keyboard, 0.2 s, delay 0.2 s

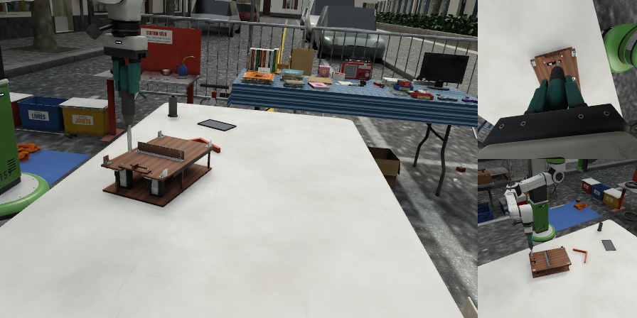R -264 206 976, 0 100 0, -91 0 42, 32. Base. Camera 1266, 2 36 93, 100 -7 0

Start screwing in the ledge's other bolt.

> a5 f6 w2 x32
